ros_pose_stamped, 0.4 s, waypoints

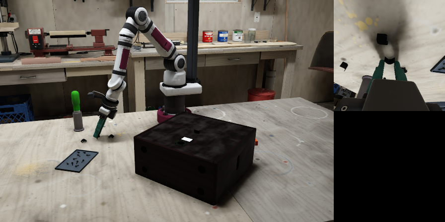R 116 -378 25, -18 -38 -91, 90 -43 0, 23. Camera 1333 -389 553, -91 24 -34, 26 97 0
pose: {position: {x: 0.1165, y: -0.3777, z: 0.0247}, orientation: {x: 0.825, y: 0.522, z: -0.182, w: 0.113}}
gripper: {position: 0.0233}

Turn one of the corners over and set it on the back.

pose: {position: {x: 0.1163, y: -0.3787, z: 0.0353}, orientation: {x: 0.825, y: 0.522, z: -0.182, w: 0.113}}
gripper: {position: 0.0001}
